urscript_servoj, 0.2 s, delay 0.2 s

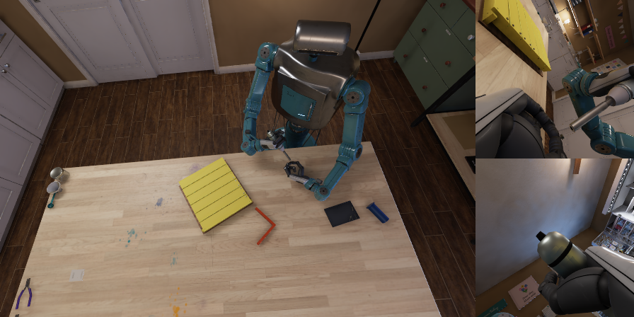R joints 43 -1 -37 69 142 -82 -8, 383 72 266, -87 32 37, 47 76 45, 0, tips 35 64 103, 20 38 68, 5 37 67. L joints 27 26 -11 75 115 -95 19, 413 155 99, -66 -73 19, -66 68 31, 0, tips 17 -41 106, 19 -54 107, 7 -45 63. Torso joints 237. Base. Camera 955 301 1157, -32 -32 -89, -62 78 -6
servoj([0.7555, -0.0237, -0.6517, 1.2028, 2.4776, -1.4370, -0.1332]) # right
rq_move(255) # right
set_thumb([0.035, 0.064, 0.103]) # right
set_index([0.020, 0.038, 0.068]) # right
set_middle([0.005, 0.037, 0.067]) # right
servoj([0.4641, 0.4542, -0.1882, 1.3044, 2.0152, -1.6501, 0.3241]) # left
rq_move(255) # left
set_thumb([0.017, -0.041, 0.106]) # left
set_index([0.019, -0.054, 0.107]) # left
set_middle([0.007, -0.045, 0.063]) # left
set_torso([0.237])
set_base([0.000, 0.000, 0.0000])

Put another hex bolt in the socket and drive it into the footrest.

servoj([0.7609, 0.0071, -0.6338, 1.2771, 2.4883, -1.4109, -0.0745]) # right
set_thumb([0.035, 0.065, 0.102]) # right
set_index([0.021, 0.045, 0.057]) # right
set_middle([0.006, 0.047, 0.058]) # right
set_thumb([0.018, -0.044, 0.104]) # left
set_index([0.020, -0.050, 0.105]) # left
